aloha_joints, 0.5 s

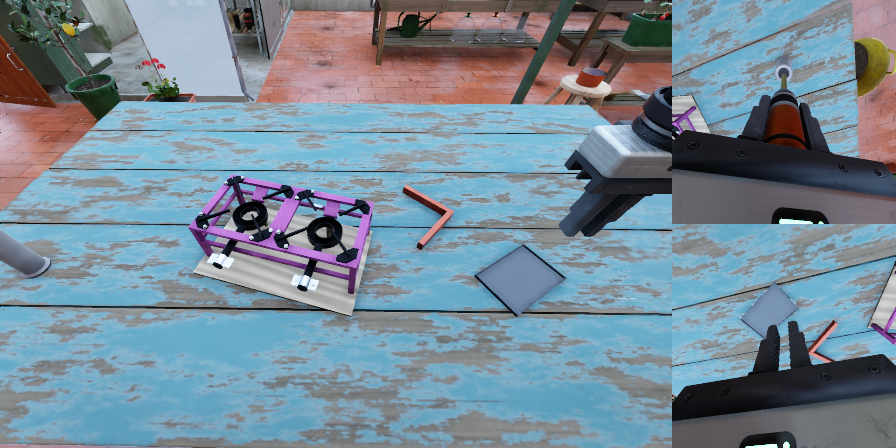R joints 63 72 -44 127 95 -111 53, 332 -302 222, 0 -1 -100, 1 100 -1, 13. L joints 93 74 -68 59 77 -111 -50, 402 603 267, 1 0 -100, 55 84 1, 34. Torso joints 369. Base. Head 0 50. Camera 117 0 478, 64 0 -77, 0 -100 0
[1.623, 1.296, -1.193, 1.032, 1.351, -1.942, -0.881, 0.31, 1.091, 1.255, -0.769, 2.208, 1.661, -1.934, 0.917, 0.12, 0.369, 0.000, 0.000, 0.000, -0.001, 0.871]

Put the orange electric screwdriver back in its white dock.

[1.510, 1.337, -1.203, 1.088, 1.409, -1.835, -0.851, 0.22, 1.090, 1.256, -0.769, 2.209, 1.661, -1.933, 0.916, 0.12, 0.369, 0.000, 0.000, 0.000, -0.001, 0.871]
